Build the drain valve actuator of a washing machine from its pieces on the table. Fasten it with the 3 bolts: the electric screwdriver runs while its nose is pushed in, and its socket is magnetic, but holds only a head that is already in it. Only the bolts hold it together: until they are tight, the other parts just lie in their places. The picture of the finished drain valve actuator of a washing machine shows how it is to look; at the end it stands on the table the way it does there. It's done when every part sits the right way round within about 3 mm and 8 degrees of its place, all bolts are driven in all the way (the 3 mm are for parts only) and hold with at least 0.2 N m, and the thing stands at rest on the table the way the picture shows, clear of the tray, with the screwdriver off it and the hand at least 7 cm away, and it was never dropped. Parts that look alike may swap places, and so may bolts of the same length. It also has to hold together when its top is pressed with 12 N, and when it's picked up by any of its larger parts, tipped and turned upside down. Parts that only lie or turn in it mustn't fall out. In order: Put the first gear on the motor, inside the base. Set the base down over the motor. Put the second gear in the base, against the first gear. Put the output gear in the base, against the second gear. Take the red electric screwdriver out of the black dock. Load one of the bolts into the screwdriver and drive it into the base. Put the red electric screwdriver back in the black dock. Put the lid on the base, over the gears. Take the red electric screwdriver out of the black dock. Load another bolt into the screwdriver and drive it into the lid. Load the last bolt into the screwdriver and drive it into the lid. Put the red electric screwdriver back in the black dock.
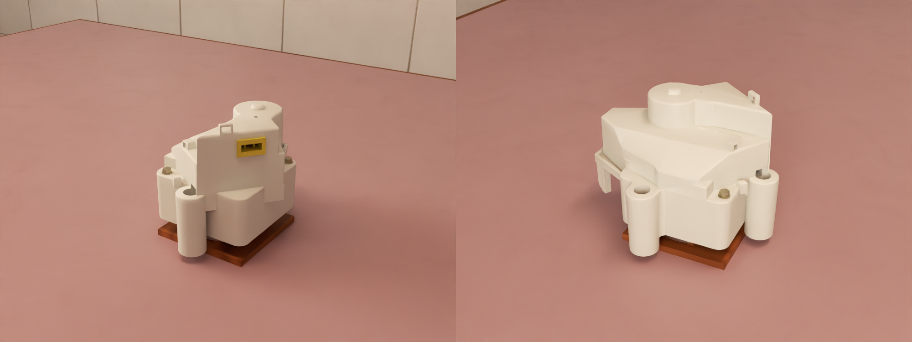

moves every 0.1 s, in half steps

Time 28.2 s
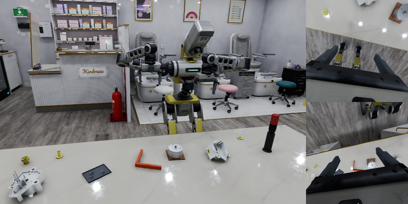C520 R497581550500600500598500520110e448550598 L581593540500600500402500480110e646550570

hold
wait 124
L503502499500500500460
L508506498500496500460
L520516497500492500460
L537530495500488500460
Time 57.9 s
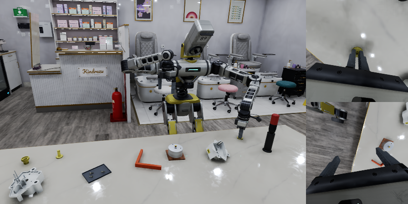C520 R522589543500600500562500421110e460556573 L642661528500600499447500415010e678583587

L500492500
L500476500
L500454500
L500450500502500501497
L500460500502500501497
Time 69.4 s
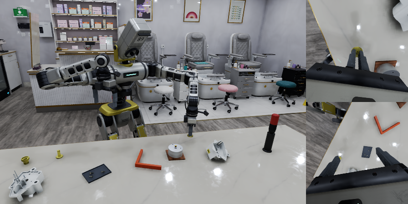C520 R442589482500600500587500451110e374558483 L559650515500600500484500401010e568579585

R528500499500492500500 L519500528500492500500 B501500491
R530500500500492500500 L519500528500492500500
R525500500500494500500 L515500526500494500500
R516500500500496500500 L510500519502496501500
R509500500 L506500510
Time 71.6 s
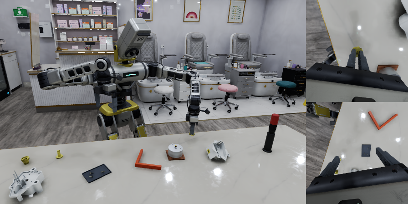C520 R443593473501600501578500437110e375559482 L562650520500600500489500401010e570578590

R460534431503556499500
R458534430501558498500
R456534433501558498500
R454536437503558499500
R452534441503560499500
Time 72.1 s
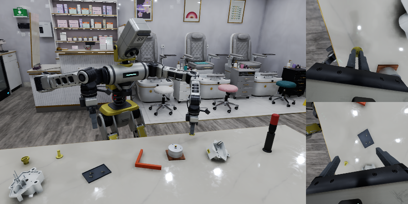C520 R433602456503600503539501408110e368564486 L562650520500600500489500401010e570578590

R451534444503560499500
R446536448503558499500
R443536454502558501500
R442534460504558502500
R440534463504558500500
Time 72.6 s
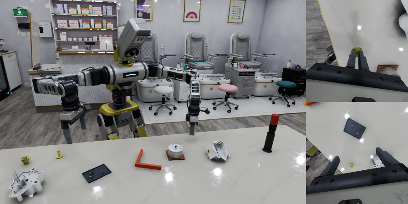C520 R417612441505600504477505403110e364567490 L563650520500600500489500401010e570578590

R438534467504558500500
R435534470504558500500
R433534473504558500500
R428534477504558502500
R425534483505558503500
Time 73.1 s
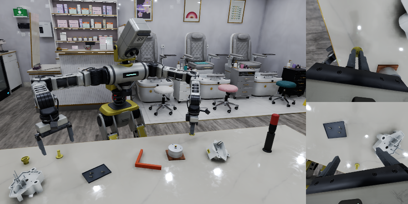C520 R398622433507600506429509430110e359569493 L563650520500600500489500401010e570578590

R422536488506558501500
R422536490506558501500
R420536493505558503500
R421534494505556503500
R428530495506550501500
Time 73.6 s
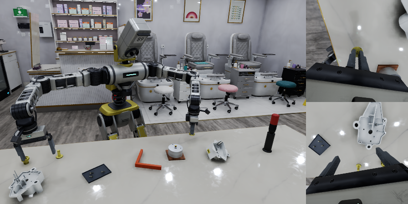C520 R379631431509599507404511473110e356569497 L562650520500600500489500401010e570578590

R438526497506542501500
R458518498504530502500
R479508498501518503500
R489504499
hold
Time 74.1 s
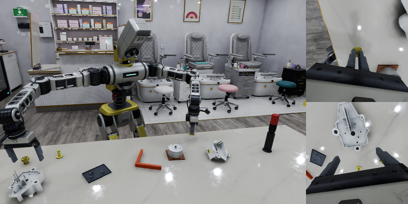C520 R367636430510599508401510504110e356570497 L563650520500600500489500401010e570578590

R500500500
hold
hold
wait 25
R502504496
R501512489
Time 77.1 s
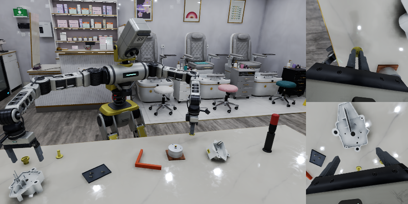C520 R367636430510599508401510503110e356570497 L562650520500600500489500401010e570578590

R503526481
R508542472
R509552475
R508554486
R505550496498502499500
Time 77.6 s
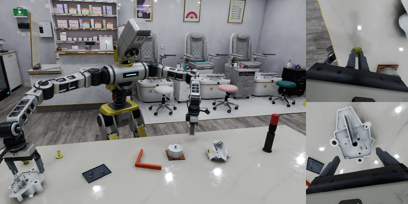C520 R368649425510599508401510503110e363573490 L563650520500600500489500401010e570578590

R504544502
R504534502500500500500
R504524502
R504514502
R500506500
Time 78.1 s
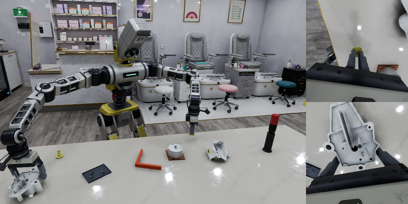C520 R369656425511599508401510504110e365576488 L563650520500600500489500401010e570578590

hold
hold
R500500500500500500493
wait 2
R500500500500500500504
hold
R500500500500500500493
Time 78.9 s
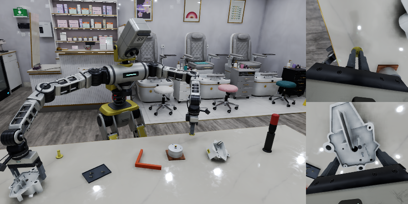C520 R369656425511599508401510503104e366576488 L563650520500600500489500401010e570578590

hold
R500500500500500500493
hold
R500500500500500500493
hold
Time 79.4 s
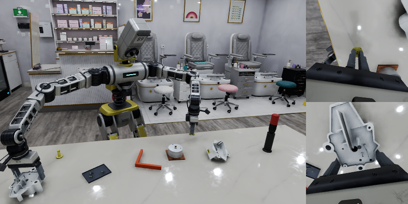C520 R369656425511599508401510504094e366576488 L562650520500600500489500401010e570578590

hold
R500500500500500500504
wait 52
R500498500500500500490
R500490500 L499494506
R500478500 L497484514500502500500
R511466508 L495468527
R527458517 L491454538500504500500
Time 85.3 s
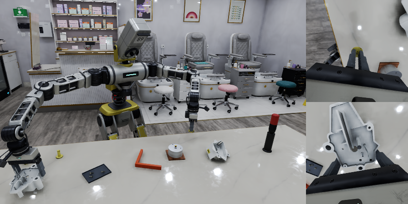C520 R371651426511599508401510504093e364574490 L562645524500600500487500401010e572576593

R549466531497498501500 L489440551500506500500
R569482544 L487432559500506500500
R582488551499496502500 L487428563502506501500
R585490552499496502500 L486426565502506501500
R586490555 L486424565502506501500
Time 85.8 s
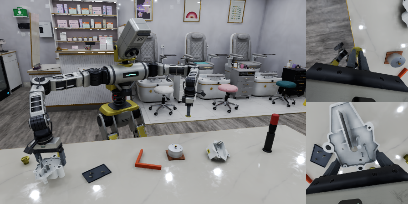C520 R391646439508599506400508501093e356571497 L558626541500600500481500402010e575568609

R586490555500498500500 L486424565502506501500
R587490553499496502500 L487426563502506501500
R587492553499496502500 L488426561502506501500
R587492553497496501500 L489432555500506500500
R587492553 L488444548500506500500
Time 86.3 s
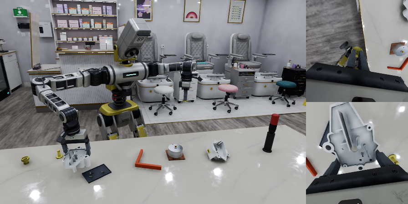C520 R415644453507600505400507498093e357571496 L554606557501600499476499403010e574563625

R587492553499498502500 L491460534
R587490553499496502500e533504468 L496476520502502501500
R587490553499496502500 L497490510
R587490553
R587492553499498502500e556506459 L500500500500500500495
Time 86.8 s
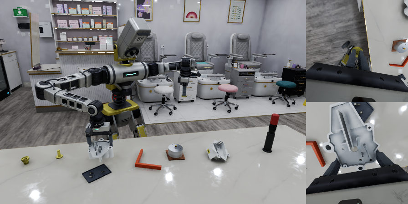C520 R439642468505600504400505496093e367573487 L553602561500600500474500403010e573561629

R585492552499496502500
R585492552497496501500
R587490553497496501500e578506460
R587488553 Le499502502
R587488553499498502500
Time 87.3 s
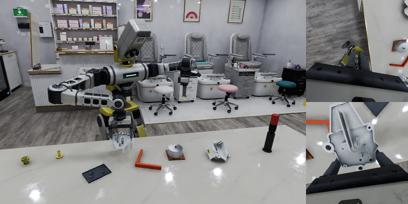C520 R463639483503600502400503492093e387574476 L553601561500600500474500403009e573562629

R586488555499496502500
R586492555499496502500
R587490553497498501500
R586490555497498501500
R577490550499496502500
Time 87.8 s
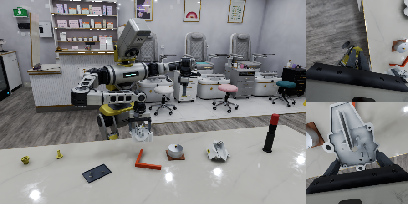C520 R486637498500600500401500490093e416575472 L553602561500600500474500403009e573561629

R566492542
R548494530498498499500
R529496518
R514498508
hold
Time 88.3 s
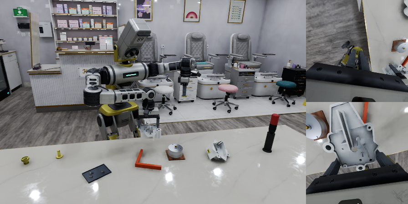C520 R496636503500600500401500488093e430576474 L553602561500600500474500403009e573561629

hold
hold
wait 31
R504498500
R514498496
R526500489
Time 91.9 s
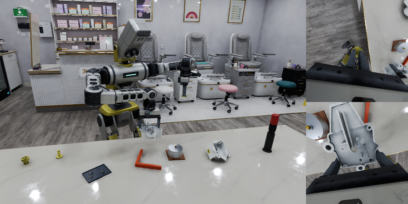C520 R498636503500600500401500488093e431576475 L553602561500600500474500403009e573561629

R547502480
R567504472
R584504466
R591504460
R594502460
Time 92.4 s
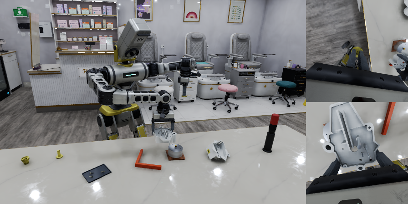C520 R518637494499600501401499488093e445577480 L553602561500600500474500403009e573561629

R588502463
R571502470
R551506477
R528518486
R512530495
